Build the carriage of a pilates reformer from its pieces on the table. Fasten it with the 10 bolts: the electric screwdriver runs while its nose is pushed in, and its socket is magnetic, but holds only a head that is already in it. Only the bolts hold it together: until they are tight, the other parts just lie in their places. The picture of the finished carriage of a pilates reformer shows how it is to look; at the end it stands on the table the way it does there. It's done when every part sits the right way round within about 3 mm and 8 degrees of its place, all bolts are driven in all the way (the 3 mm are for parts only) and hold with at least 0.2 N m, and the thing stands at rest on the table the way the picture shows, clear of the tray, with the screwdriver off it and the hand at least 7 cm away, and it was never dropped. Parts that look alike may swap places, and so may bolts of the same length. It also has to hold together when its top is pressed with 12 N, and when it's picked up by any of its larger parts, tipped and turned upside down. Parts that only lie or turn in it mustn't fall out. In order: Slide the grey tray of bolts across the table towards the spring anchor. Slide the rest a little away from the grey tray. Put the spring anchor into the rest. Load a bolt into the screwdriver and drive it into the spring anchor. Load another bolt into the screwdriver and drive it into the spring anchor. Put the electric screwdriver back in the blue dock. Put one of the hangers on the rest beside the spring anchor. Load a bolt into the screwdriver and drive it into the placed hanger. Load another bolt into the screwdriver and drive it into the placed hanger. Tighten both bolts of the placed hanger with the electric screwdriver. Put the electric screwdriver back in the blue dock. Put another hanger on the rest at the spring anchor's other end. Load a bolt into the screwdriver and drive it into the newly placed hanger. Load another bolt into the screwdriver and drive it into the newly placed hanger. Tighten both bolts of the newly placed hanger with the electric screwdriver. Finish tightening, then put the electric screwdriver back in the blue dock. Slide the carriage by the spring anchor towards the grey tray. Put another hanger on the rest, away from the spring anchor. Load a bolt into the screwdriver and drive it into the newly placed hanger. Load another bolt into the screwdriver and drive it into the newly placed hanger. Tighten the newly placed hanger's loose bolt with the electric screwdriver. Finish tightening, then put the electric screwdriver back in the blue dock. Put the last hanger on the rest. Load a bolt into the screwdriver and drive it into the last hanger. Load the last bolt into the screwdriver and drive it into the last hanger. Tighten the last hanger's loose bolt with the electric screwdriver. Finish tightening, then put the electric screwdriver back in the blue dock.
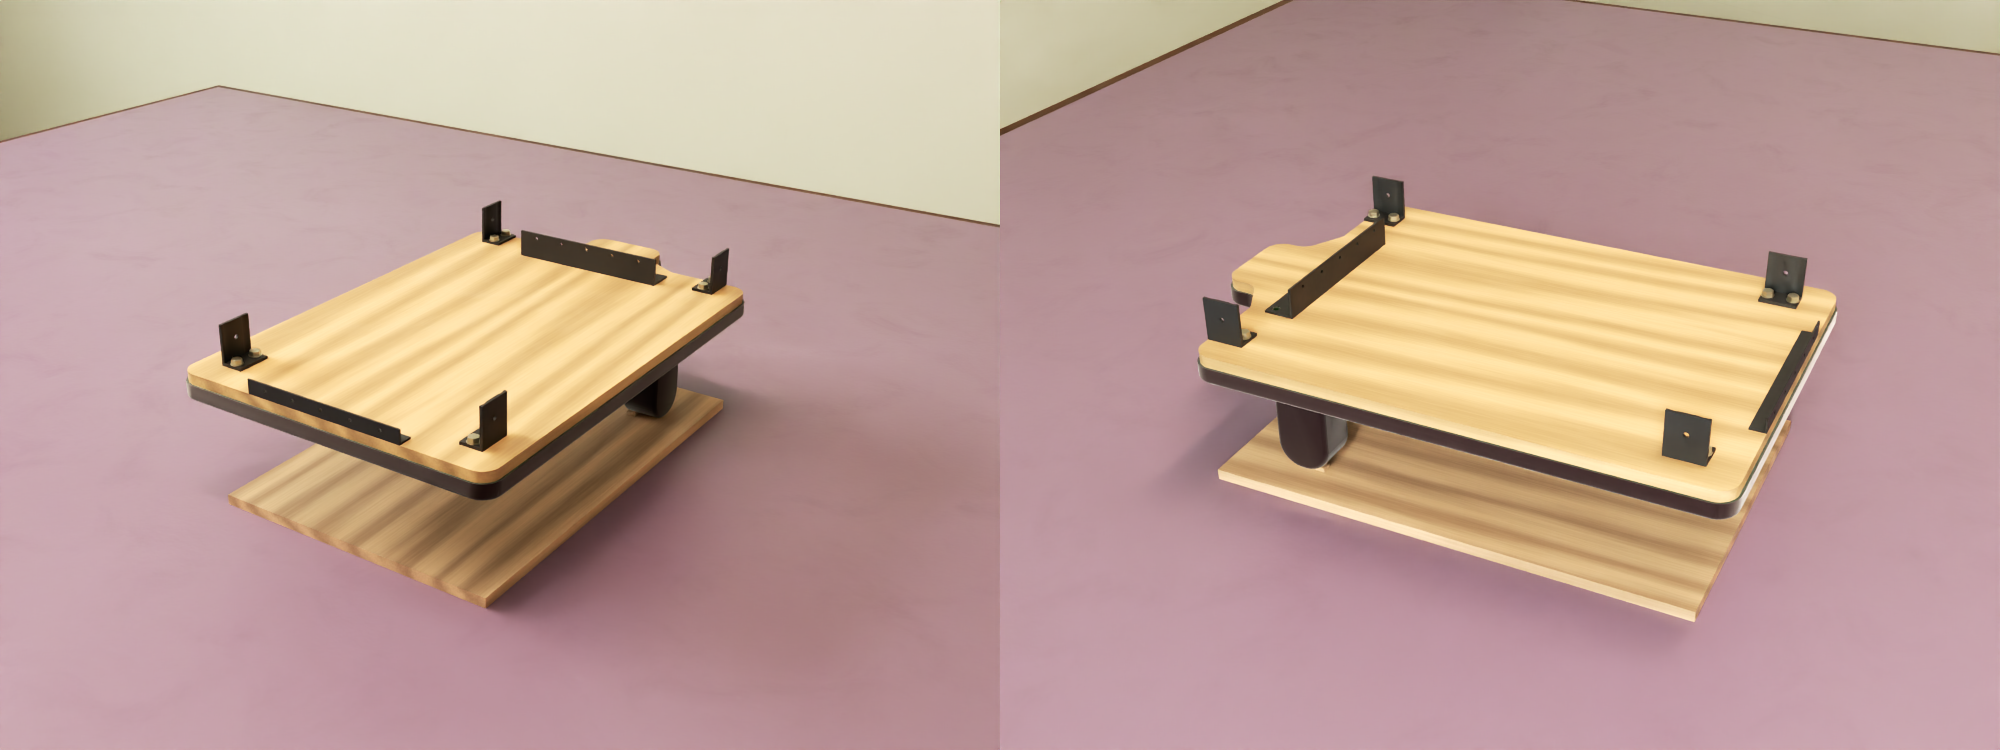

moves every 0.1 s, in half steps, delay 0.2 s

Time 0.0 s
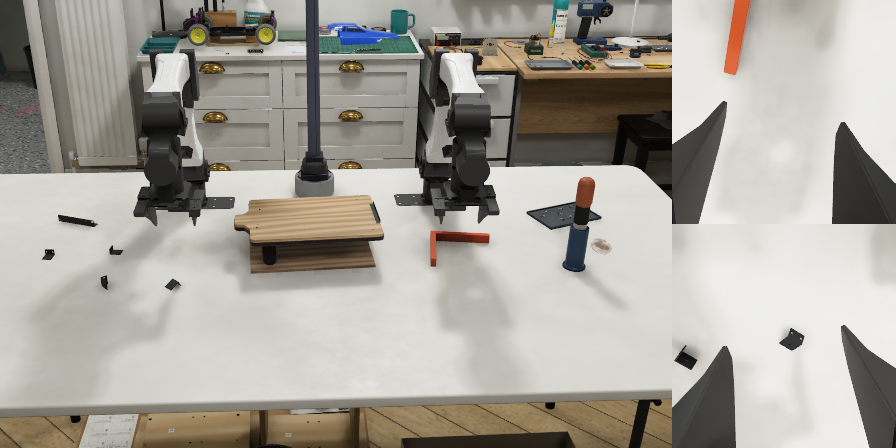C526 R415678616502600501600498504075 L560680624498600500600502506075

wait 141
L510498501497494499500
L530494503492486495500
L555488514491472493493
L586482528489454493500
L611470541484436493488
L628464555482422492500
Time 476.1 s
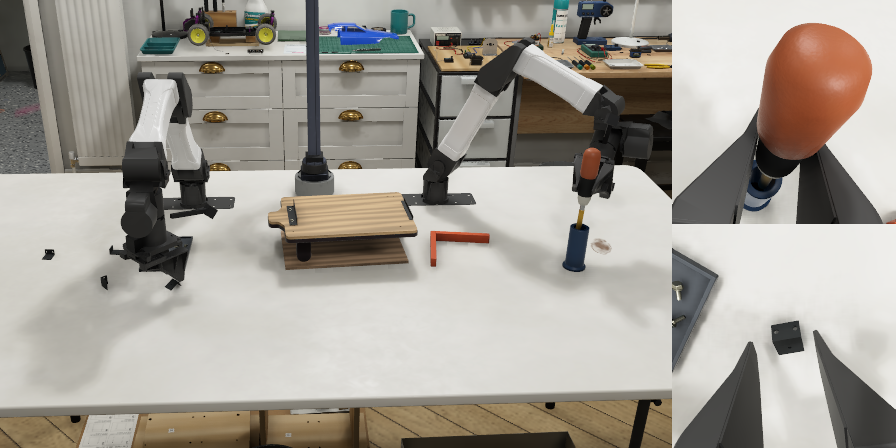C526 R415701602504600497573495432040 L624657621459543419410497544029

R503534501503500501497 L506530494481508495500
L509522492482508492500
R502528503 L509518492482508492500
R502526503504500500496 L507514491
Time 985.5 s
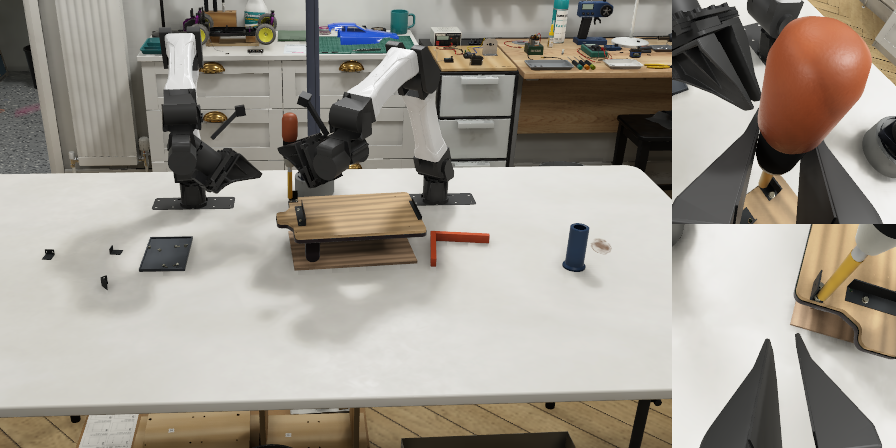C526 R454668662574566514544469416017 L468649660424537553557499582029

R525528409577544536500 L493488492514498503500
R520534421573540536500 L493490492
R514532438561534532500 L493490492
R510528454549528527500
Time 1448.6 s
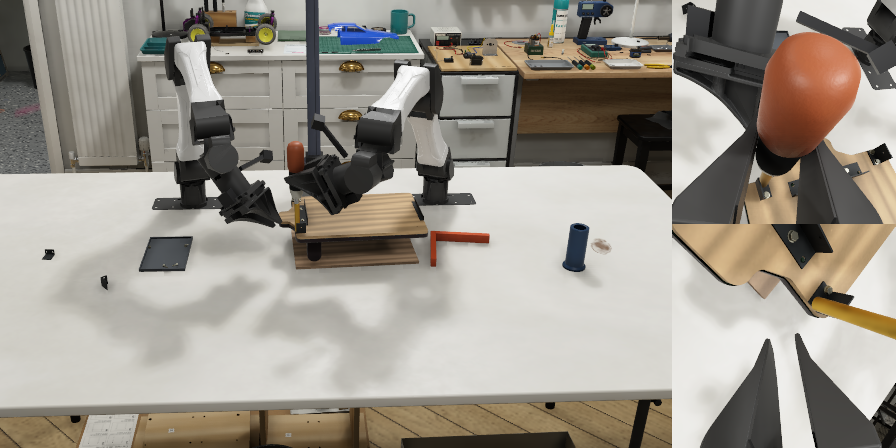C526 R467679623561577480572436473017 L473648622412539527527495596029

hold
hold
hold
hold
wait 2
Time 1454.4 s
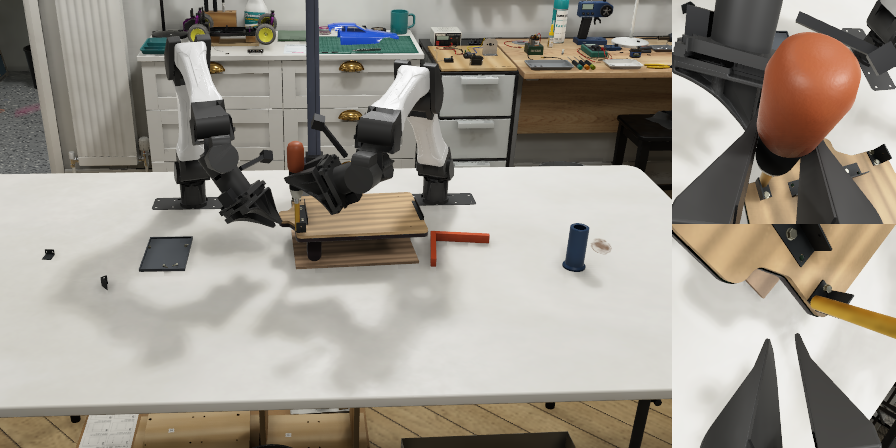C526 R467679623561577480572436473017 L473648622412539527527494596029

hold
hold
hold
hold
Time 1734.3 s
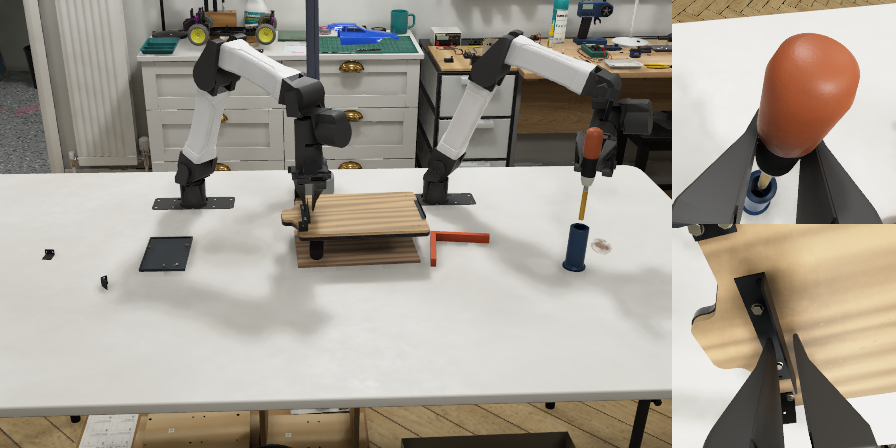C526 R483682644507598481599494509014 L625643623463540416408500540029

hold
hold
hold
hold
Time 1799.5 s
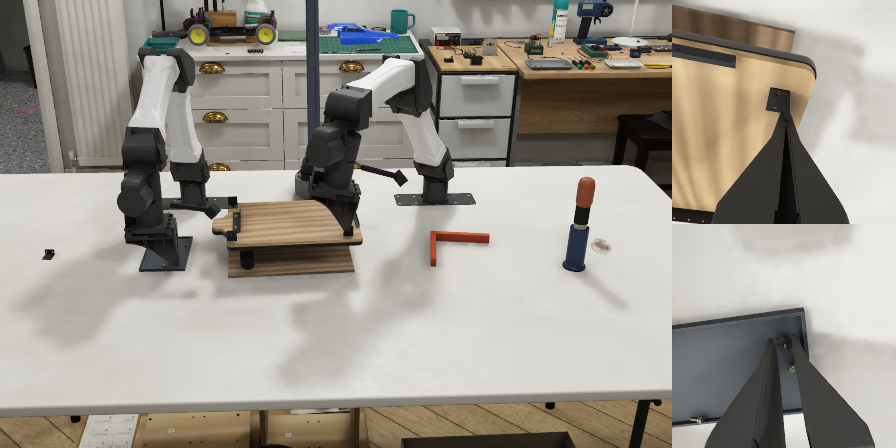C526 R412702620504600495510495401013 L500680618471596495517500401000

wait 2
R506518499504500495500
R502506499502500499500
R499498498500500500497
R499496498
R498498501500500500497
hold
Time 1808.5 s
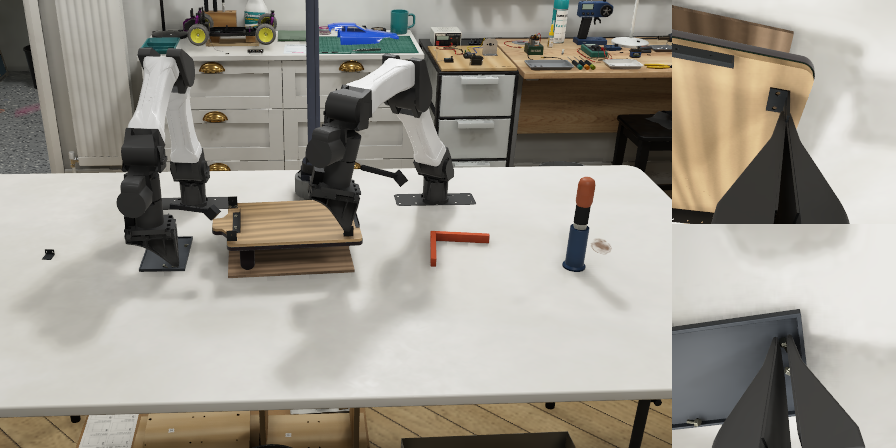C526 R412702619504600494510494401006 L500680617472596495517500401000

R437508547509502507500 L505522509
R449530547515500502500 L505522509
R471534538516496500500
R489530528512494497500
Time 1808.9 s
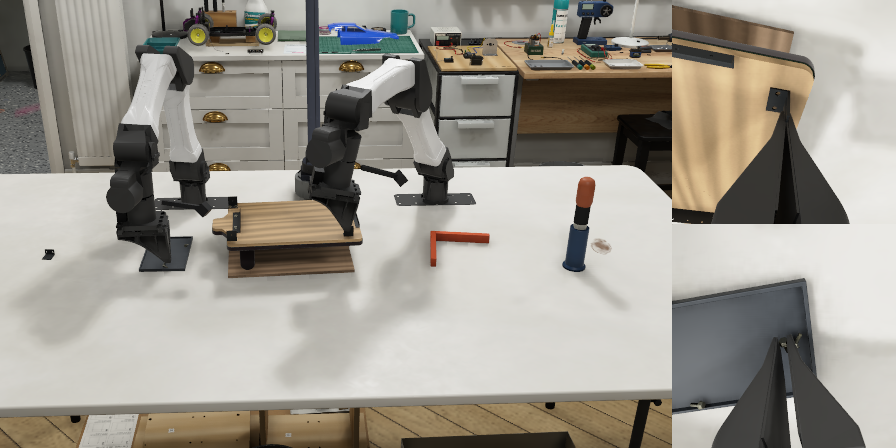C526 R404701621502600494507494400007 L500680617471596495517500401000

R497528523
hold
hold
hold
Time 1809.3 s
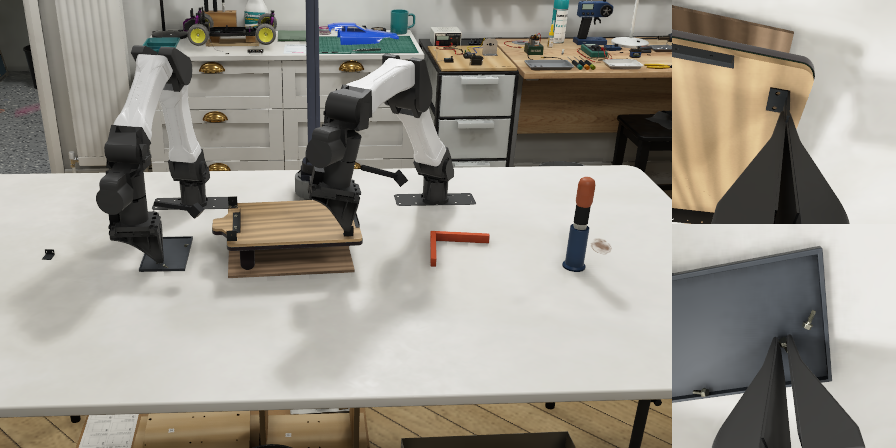C526 R402703623503600495507495400006 L500680617471596495517500401000

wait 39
R499520517
R499504505503500501500 L502520508
R500490496496500500514 L502518508
R499488494494500501507
R496486493 L505520509
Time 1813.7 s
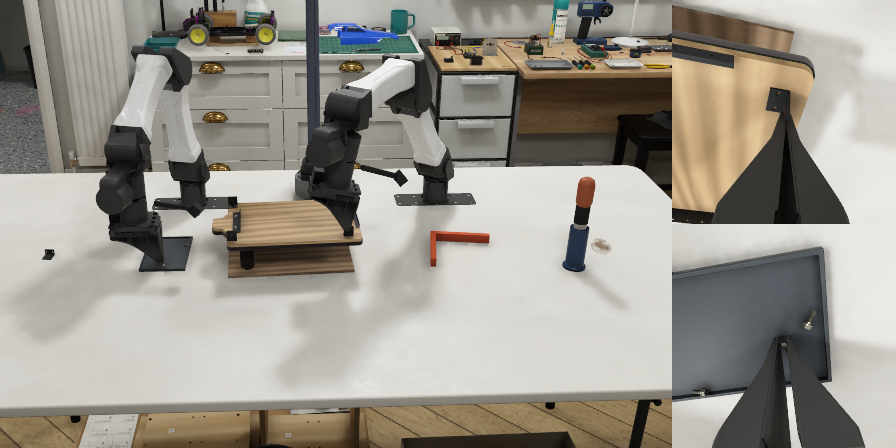C526 R402703623503600495508495400006 L500680617471596496517501401000

R490480494493500504500
R484474493492496507500 L506522510511498496500
R480468491491488508500
R476466491490480511500 L504522511
R472476491493468509503
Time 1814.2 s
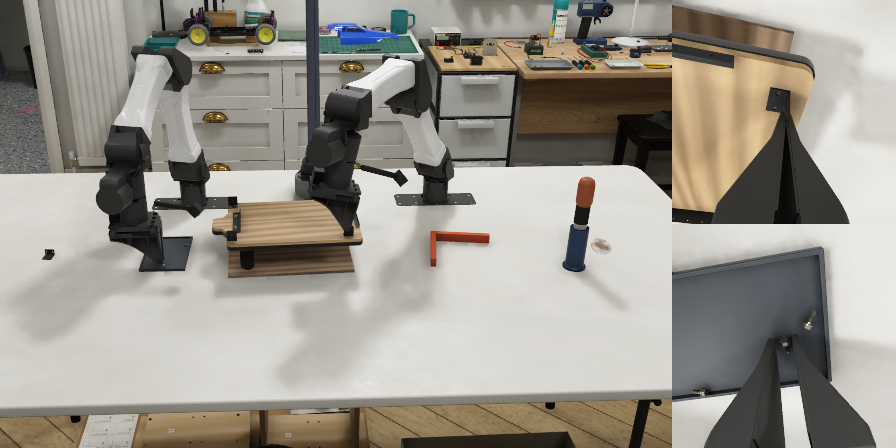C526 R402702623503600495509495401013 L500680617471596496517501401000

R469488495498460508500
R471494498502458508496
R474502504504462507500
hold
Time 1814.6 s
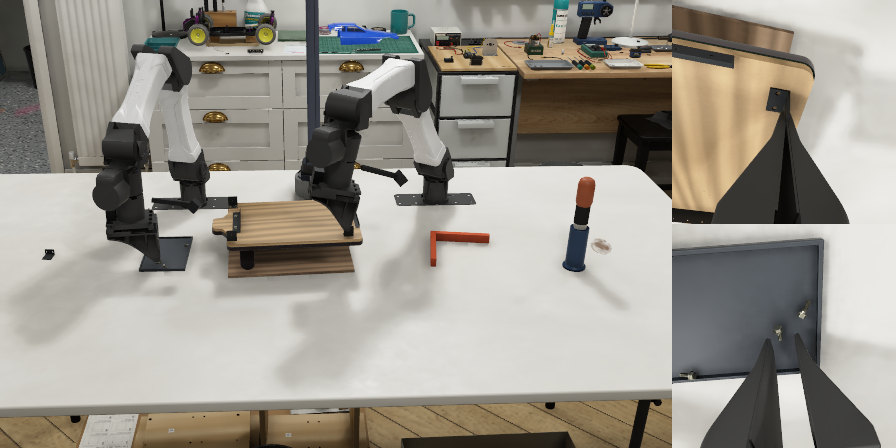C526 R400700621502600492520492402014 L500680617471596496517501401000

hold
hold
hold
R486506504507496503500
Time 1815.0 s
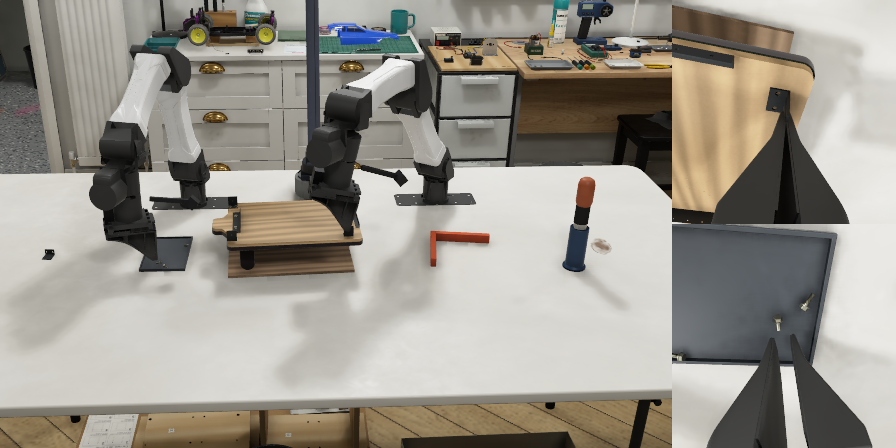C526 R399700621501600492532492406011 L500680617471596496517501401000

hold
hold
hold
hold
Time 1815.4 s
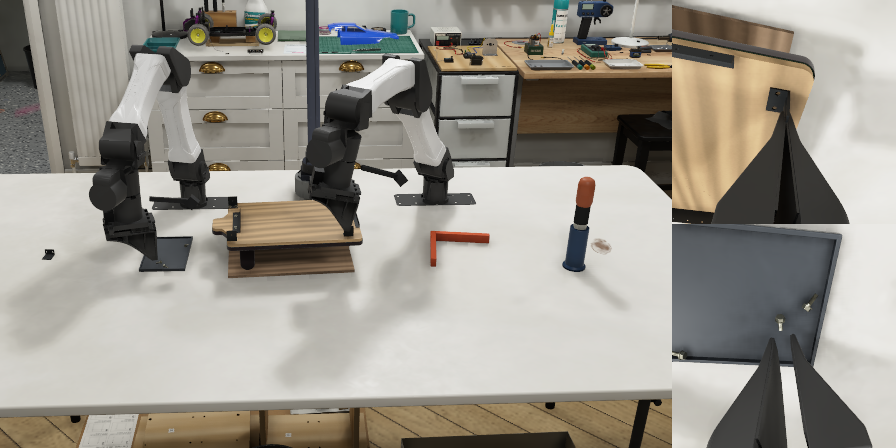C526 R399700622502600493533493406011 L500680617471596496517501401000

hold
hold
hold
hold
hold
hold
hold
hold
hold
hold
hold
hold
hold
hold
hold
hold
hold
hold
hold
hold
hold
hold
hold
hold
hold
R488504503
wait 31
R491504501504498502500
R498506497502500499500 L504518511510498497500
R505506492500500496500
R507506491498500497500
R506506490 L504520511511498496500
R504506491498500497500 L505520513
R503508489 L505522513
R504512491500500496500
R505516492501500495500
R505518492
R506520494504500495500
R506518494
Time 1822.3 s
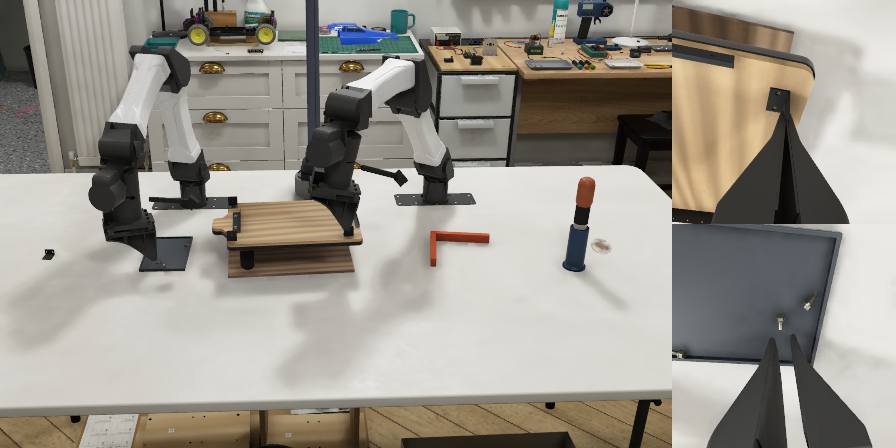C526 R399700621502600493534492406011 L500680617471596496517501401000

R503516493
R503516493502500496500
R504518495
R504520495502500496500
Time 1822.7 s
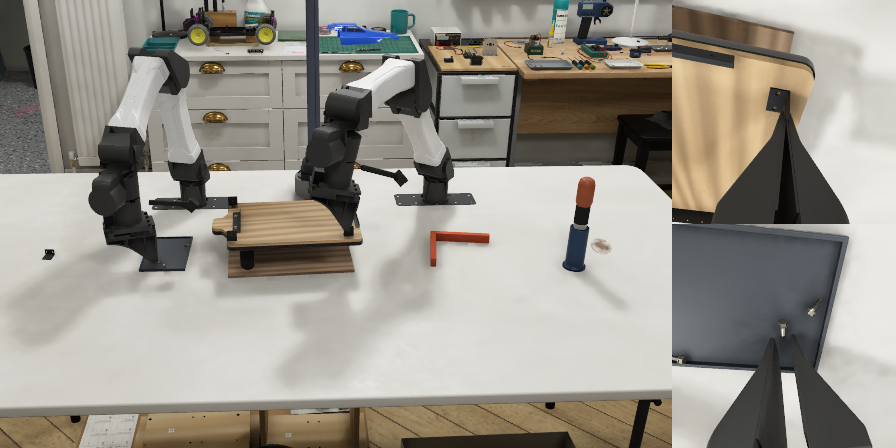C526 R400702622503600495534494406011 L500680617471596496517501401000

R504518495502500496500
R504518495
R501512495
R499496494497500499500
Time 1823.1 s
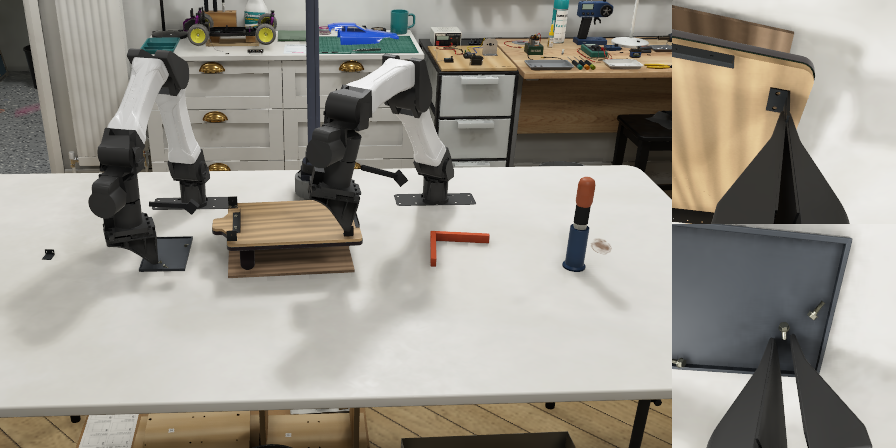C526 R400703622503600496534495406011 L500680617471596496517501401000

R496486493494500501497
R496484493
hold
hold
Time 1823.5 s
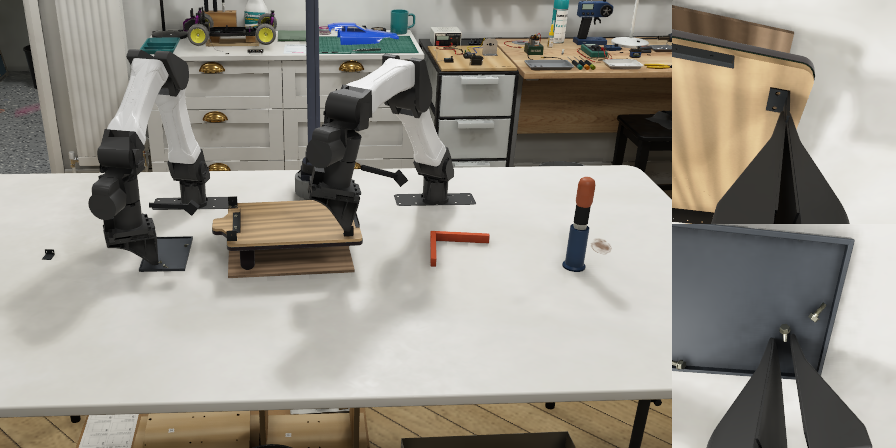C526 R400703622503600496533495406005 L500680617471596496517501401000

hold
R500486496
R503484498496500498500
R506484499
R510482501497500495500
R512482500
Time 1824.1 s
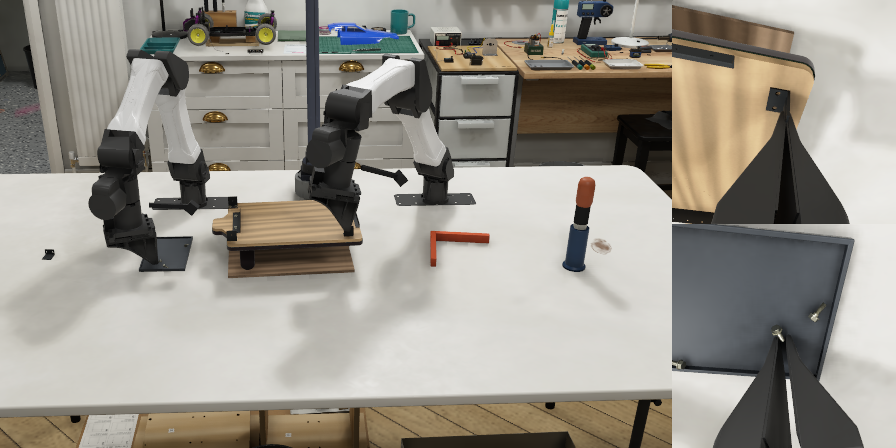C526 R400703622503600496533495406005 L500680617471596496517501401000

R513482502498500492500
R513482502
R513482502498500492500
R513494506502500492500
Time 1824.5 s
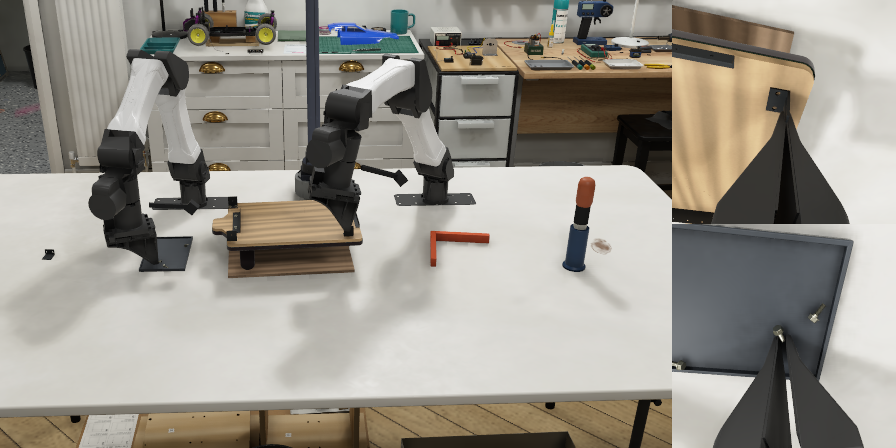C526 R400703622504600496533495406005 L500680617471596496517501401000

R513510511507500491500
R514516512508500490500
R514520512511500491500
R513520513511500491497
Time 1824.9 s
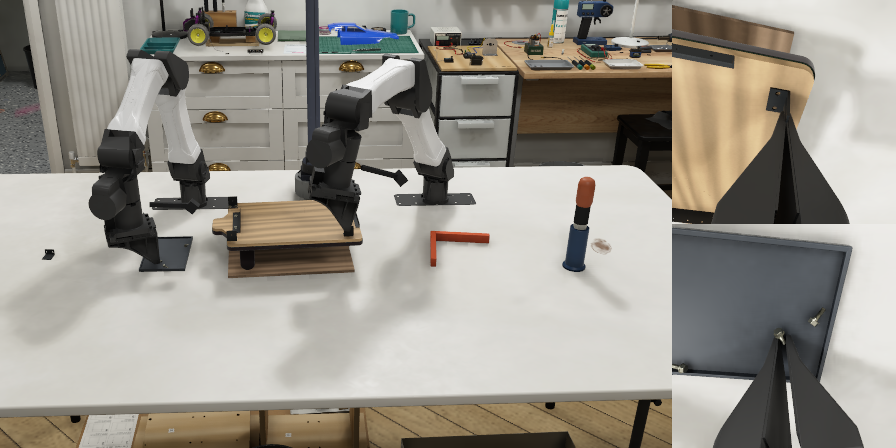C526 R401703623505600497533495406005 L500680617471596496517501401000

hold
hold
hold
hold
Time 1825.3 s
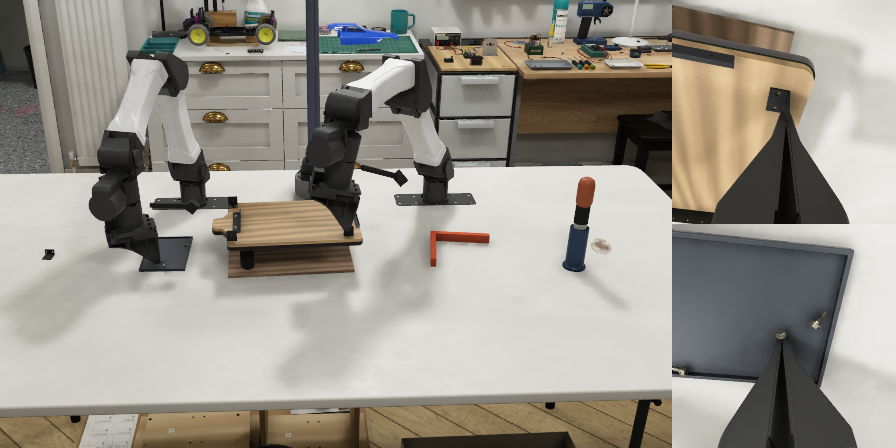C526 R401704623506600498533496406001 L500680617471596496517501401000

hold
hold
hold
hold
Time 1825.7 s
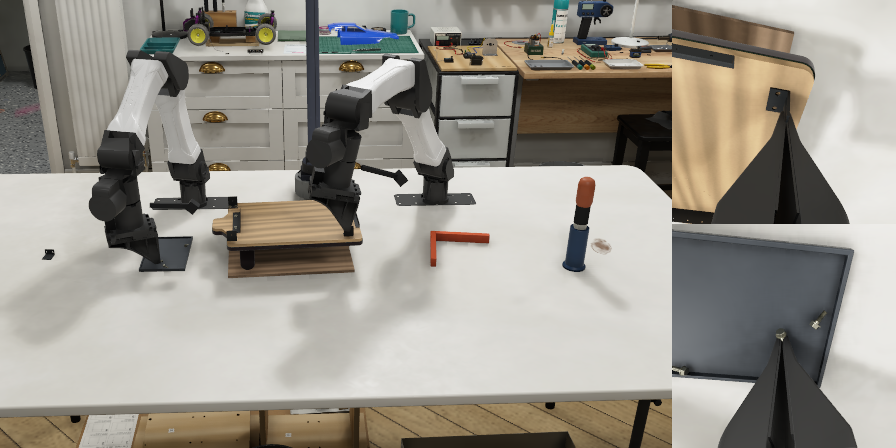C526 R401704623506600498533496406001 L500680617471596496517501401000

hold
hold
R512516512509500492506
hold
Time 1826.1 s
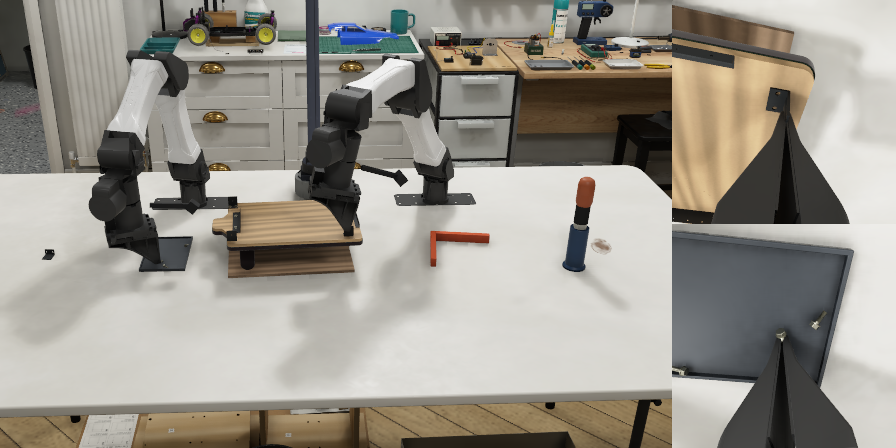C526 R401704623506600498533496406002 L500680617471596496517501401000

hold
hold
hold
hold
hold
hold
hold
hold
hold
hold
hold
hold
hold
hold
hold
hold
hold
hold
hold
hold
hold
hold
hold
hold
hold
hold
hold
hold
hold
hold
hold
hold
hold
hold
hold
hold
L505520513
L505518513
L505516513
L505518513
L506518515
L506520515
L506520515513498495500
hold
hold
L506520515
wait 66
L504516511510498497500
L501496506503498501500
L498478501496500505518
L497474499
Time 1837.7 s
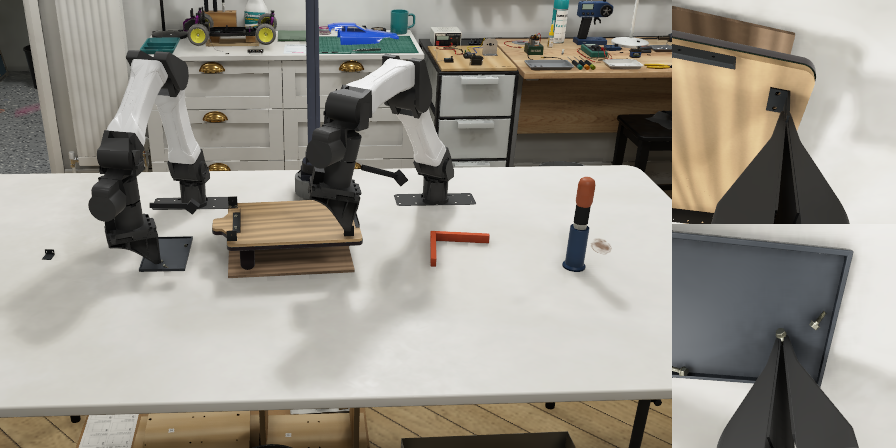C526 R401704623507600498533496406002 L500680618472596496517501402000

hold
L498476501496500505500
L498478501
L498492501502502503500
L498504501505502501500
L500500500
L503484501505502504500
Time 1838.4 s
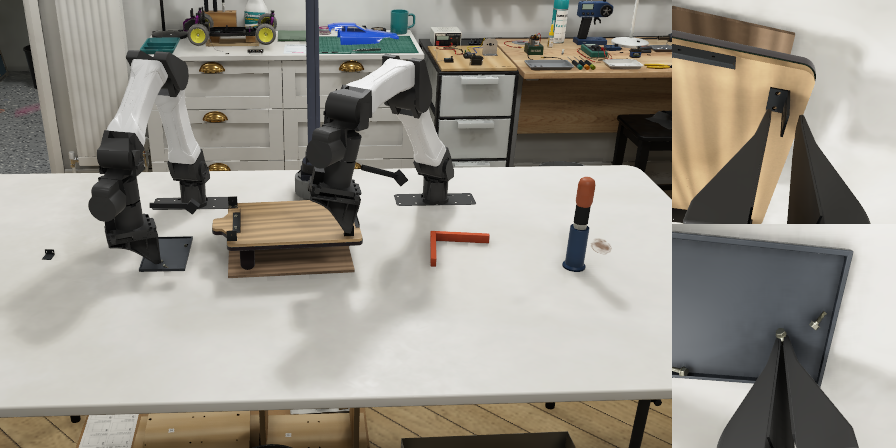C526 R401704623507600498533496406002 L500680618471596496517501402018

L505448501500498507500
L512414505494494513504
L523394500492484518500
L537388499493474527500
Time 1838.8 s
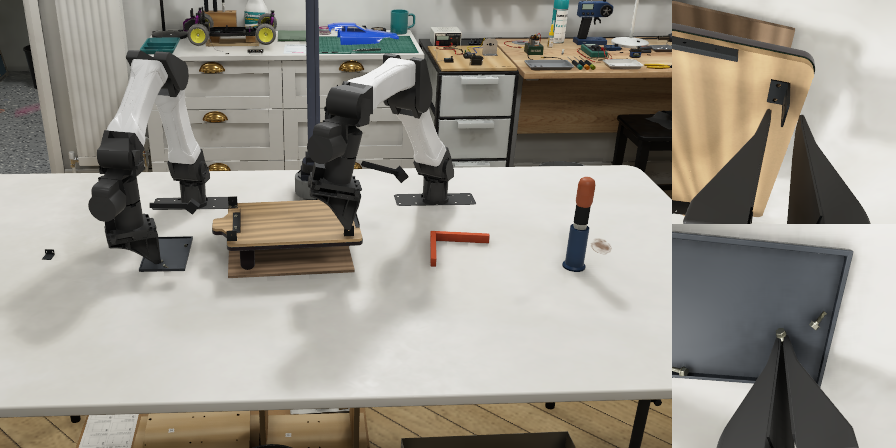C526 R401704623507600498533496406002 L500677617470595495518501402018

L555382495495460535500
L568382490499446545500
L577384489502436550500
L578388491505432555505
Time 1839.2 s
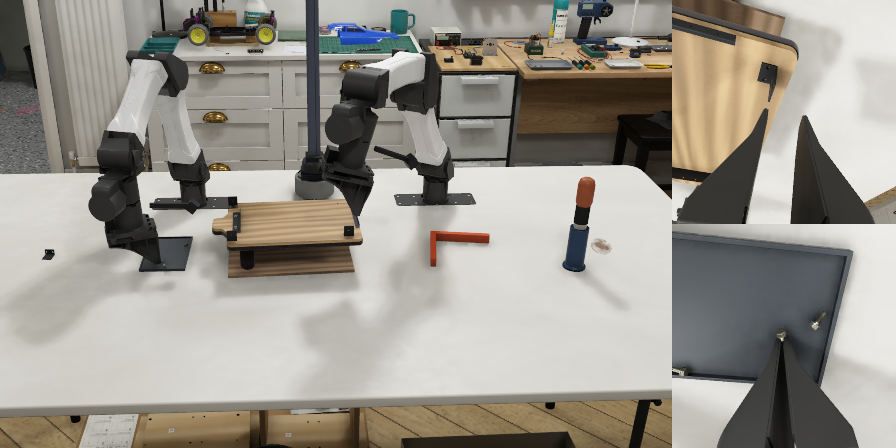C526 R401704623507600498533496406002 L508664614461591488532501405022

L578392498509432558500
L578392502508432560507
L581390508508430560500
L587386513507430559503
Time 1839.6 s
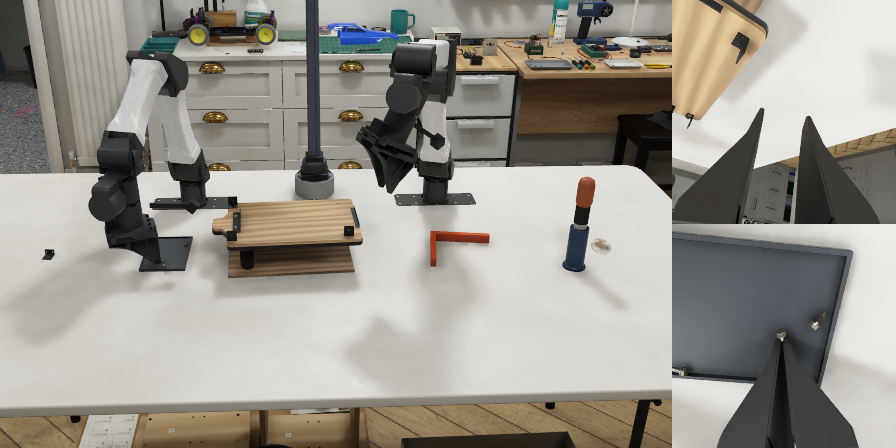C526 R401704623507600498533496406002 L521652612450583476557510418029

R509516511 L589386521506430557500
L592390527505430555503
L594400533507430554500
L594410537508428553503
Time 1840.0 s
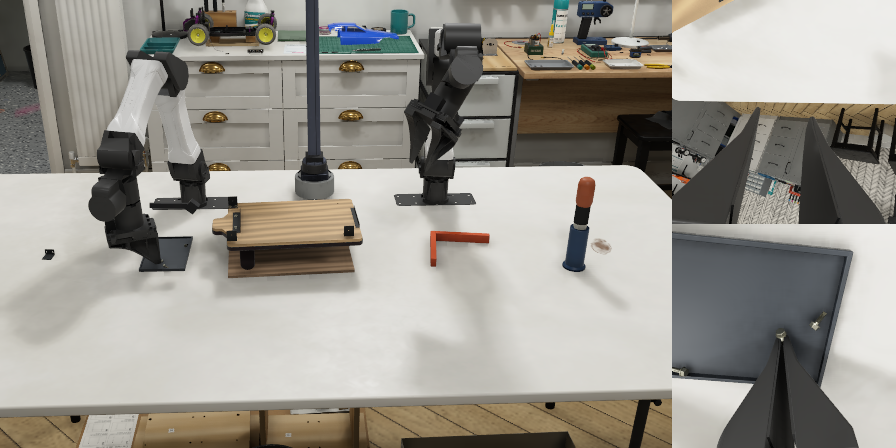C526 R401704623507600498533496406002 L540637613444570456579530447035

L594420542510428552500
L594428549512428551500
L591436555514426552500
L588444562519426552505
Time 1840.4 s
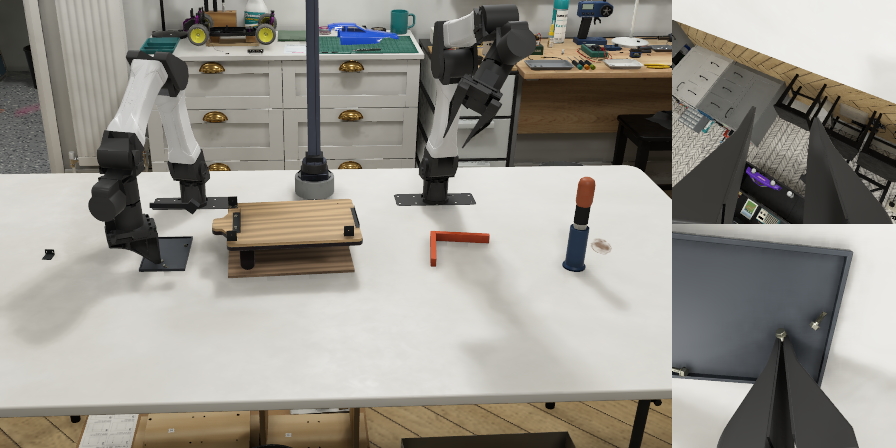C526 R401704623507600498533496406002 L558627618450561439585549480038

L583454562519426552500
L580462560519426552503
L573474561520426553500
L571480558521426555503
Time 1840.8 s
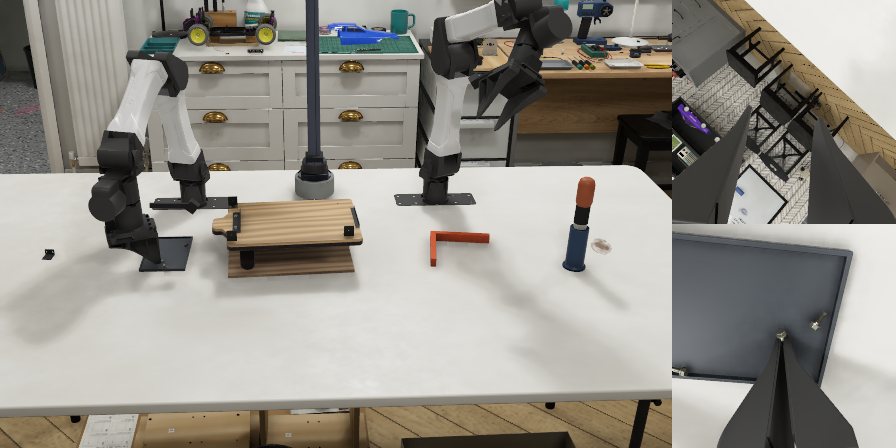C526 R401704623507600498533496406002 L575621625464557426575565514046

L569486554520428558500
L571494549519428559503
L579510539519430563500
L587524530518430566503
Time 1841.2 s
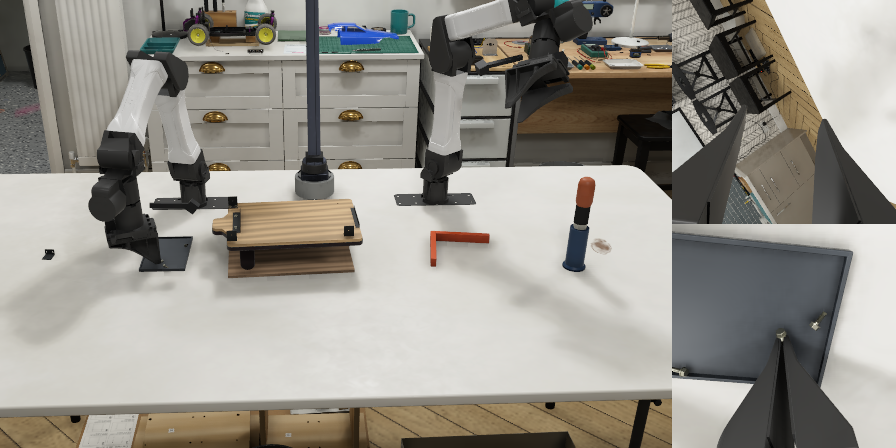C526 R401704623507600498533496406002 L588619631478557421553575540052

L591532525516432567500
L591540520514432571503
L596550517513434573500
L603558513511436577503
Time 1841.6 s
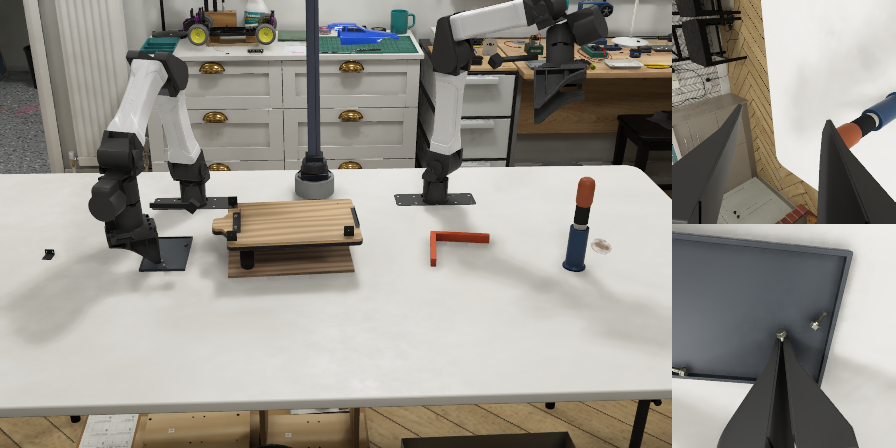C526 R401704623507600498533496406002 L603623638492560421510580559058

L605566508507440579500
L603574502504444581503
L595584492501450583500
L590594484498454587504
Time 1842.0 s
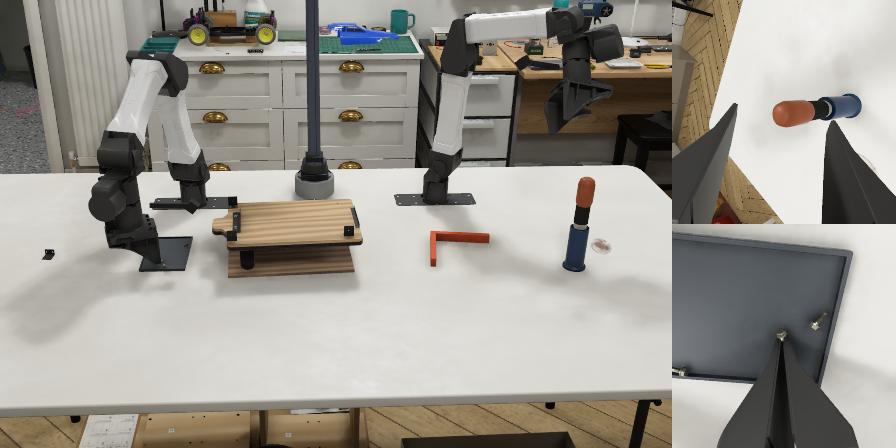C526 R401704623507600498533496406002 L617632641494563423466571561064

L586604477496458588500
L581610473495460589503
L573616471491464591500
L563620469490466592503
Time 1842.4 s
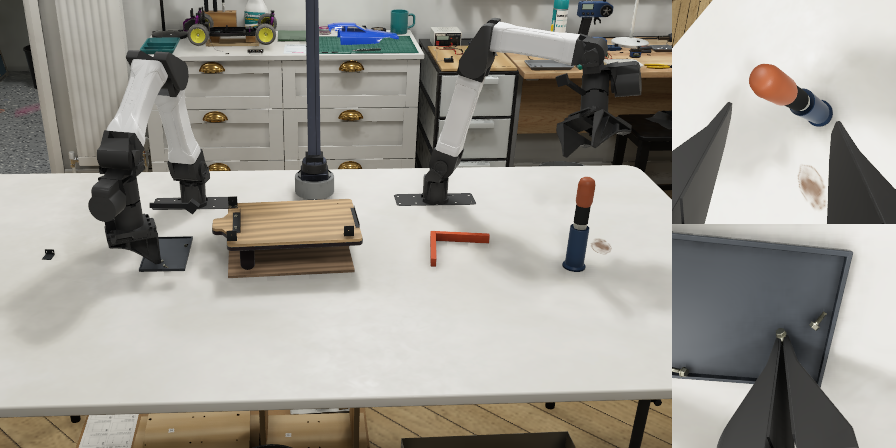C526 R401704623507600498533496406002 L627644640487561422434553553071

L554620470489470588500
L546614472490474581500
L538592478490478566500
L529566485490482550500
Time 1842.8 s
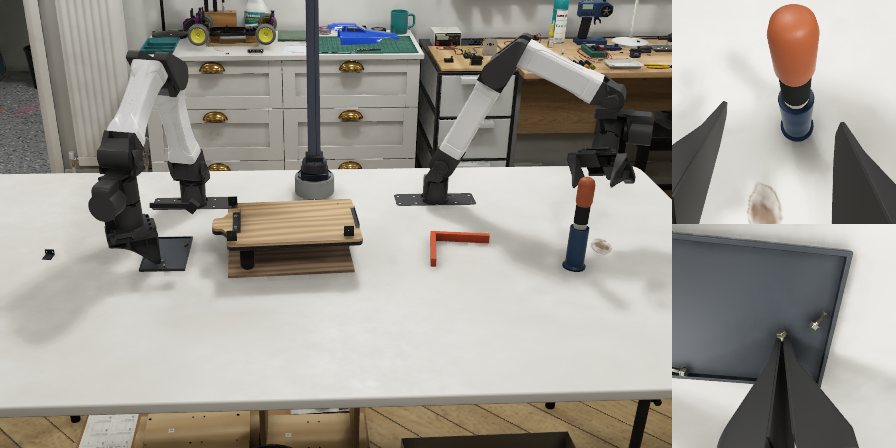C526 R401704623507600498533496406002 L635662637474553419411520542074

L520540490
hold
hold
hold
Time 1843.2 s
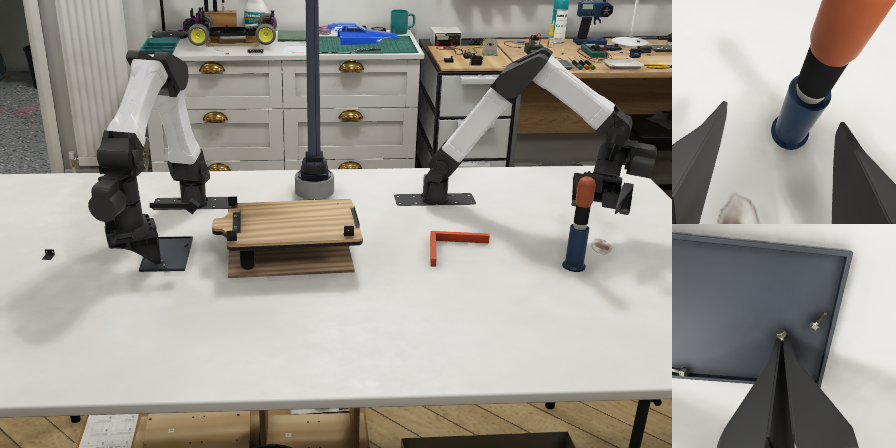C526 R401704623507600498533496406002 L638672634469545416406501535074

hold
hold
hold
hold
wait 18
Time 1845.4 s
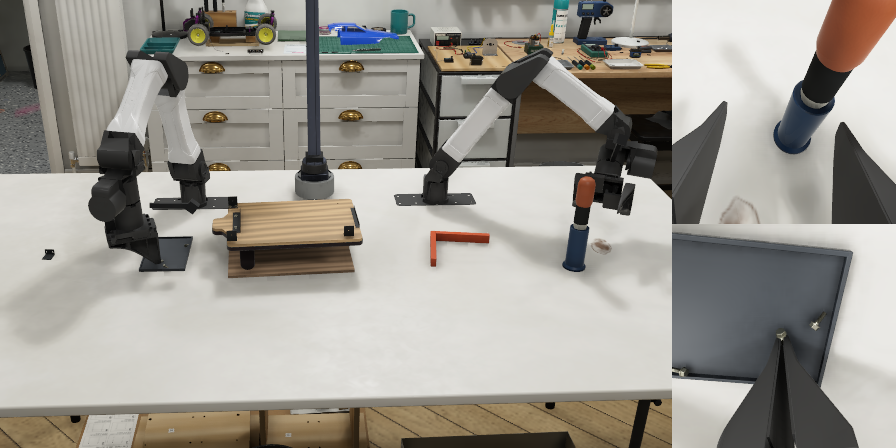C526 R401704623507600498533496406002 L639671634469543415406501534074

L501512497498498508500
L493506488497502507500
L485502479497506507500
L474502469497510507500
L465500460497514507497
L455500452497516507507
L454500450497516507491
L455500452497516507500
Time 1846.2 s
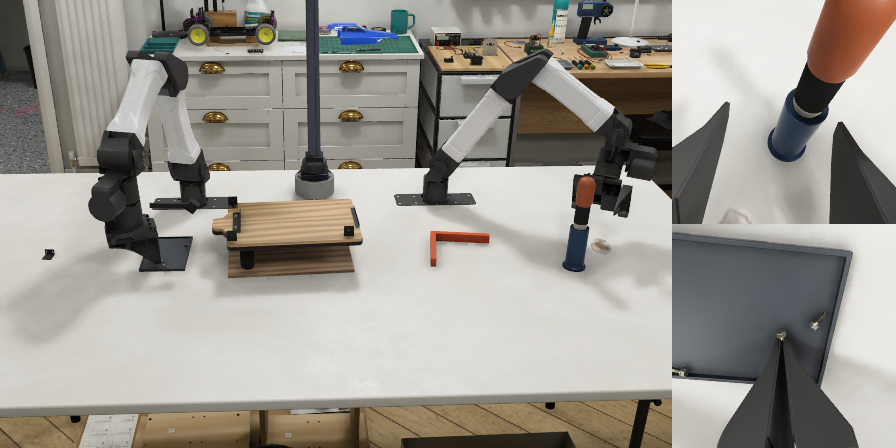C526 R401704623507600498533496406002 L635671630465543417408500538071

L460500456497514507488
L466500462497512507500
L474498471498510504497
L482496481498506501500
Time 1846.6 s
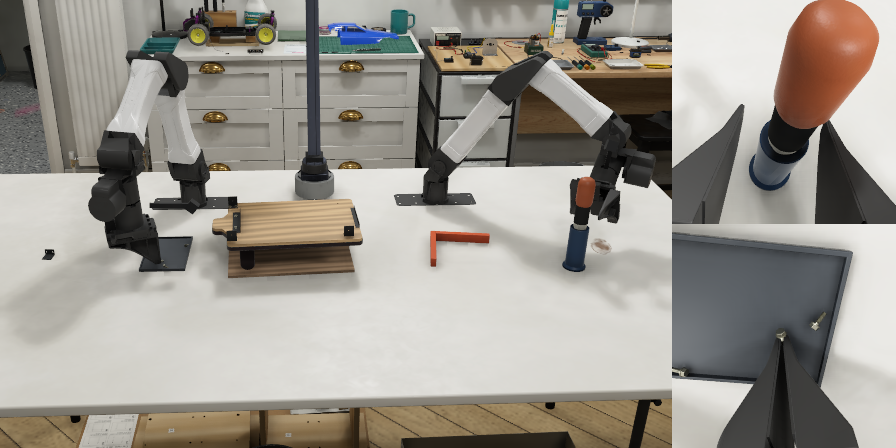C526 R401704623507600498533496406002 L628671624458543420411500546053

L488494488499504498500
hold
L497494495
L497494495499500498460
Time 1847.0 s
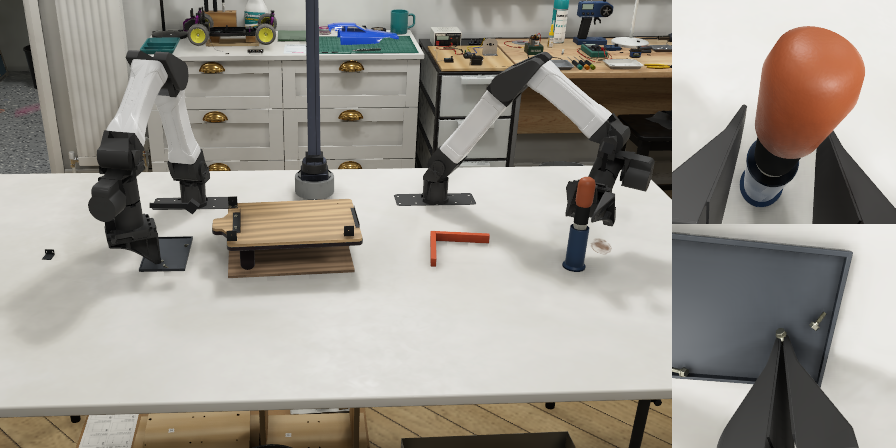C526 R401704623507600498533496406002 L625671622456543421413501549050

L497494495499500498460
L497496495499500498471
hold
hold
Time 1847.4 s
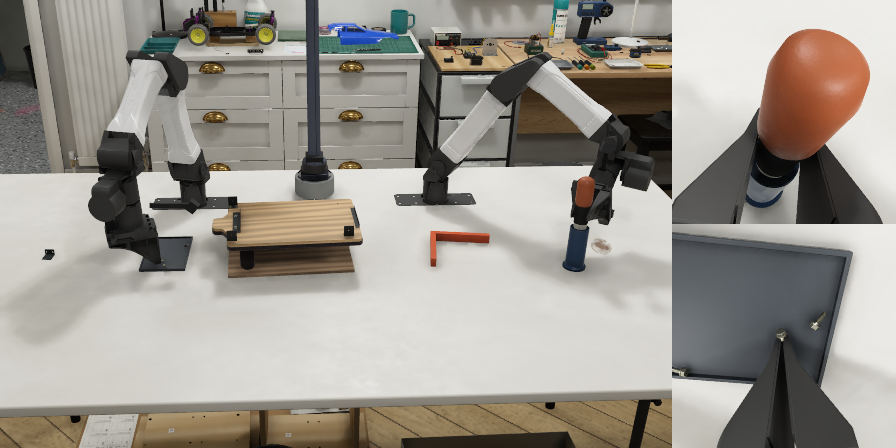C526 R401704623507600498533496406002 L625671622456542421413501549029

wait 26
R511508510506500494500 L497482495497500499500
R514488508498500497500 L496448493492500498500
R523466503491500496500 L496418493487498498500
R535446496484500493500 L496396493487496498500
R555426491477498488500 L496378493487494498500
R581408484472496477500 L496358493488492495500
R608400490472494465500 L495348496489492493500
R633398500475492454500 L492344498490490494500
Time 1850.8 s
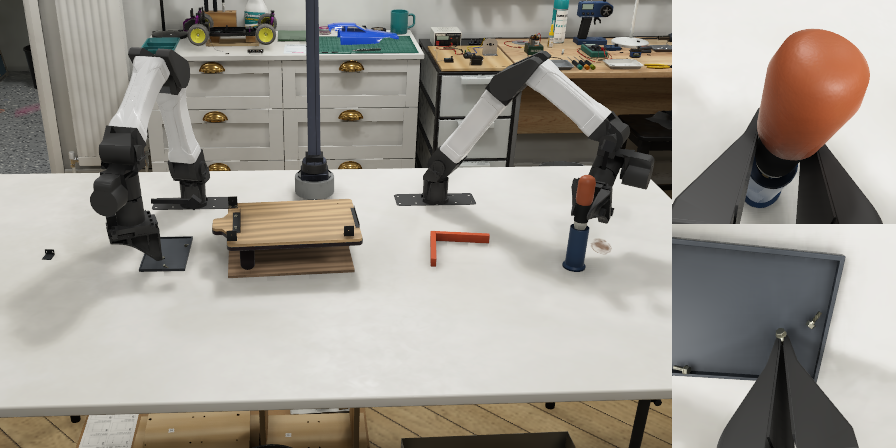C526 R404698622508599491534489407002 L625667622456542421412499548029

R649394512480490447500 L483348499
R655394522484488442500 L468356493492496498500
R658394534491486438500 L449364484490502499500
R654398548499484436500 L417370470486514499500
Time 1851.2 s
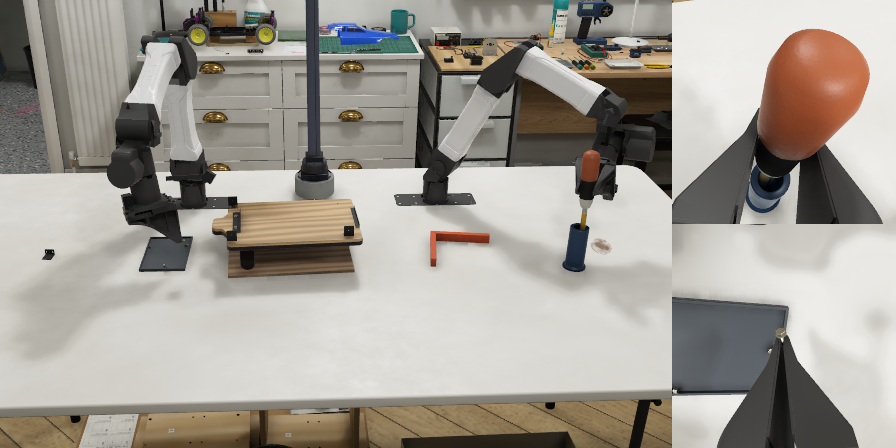C526 R418687619522596480537473411002 L625654621460542418411502545029

R652400561507482433500 L386382461482524501500
R651400573515480431500 L360400455481534500500
R648406582525478429500 L343412458480540498500
R643418585541476427500 L335414465477542497500
